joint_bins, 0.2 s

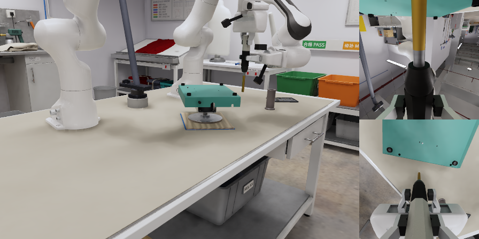R joints -4 35 65 93 -33 73 11, 501 121 320, 0 0 -100, -83 56 0, 28. L joints 7 26 -3 115 67 109 -146, 501 120 259, -56 -83 0, 83 -56 0, 35. Camera 1067 -962 345, -61 74 -28, 77 64 2

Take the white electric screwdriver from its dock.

128 128 128 128 128 128 128 0 128 128 128 128 128 128 128 175
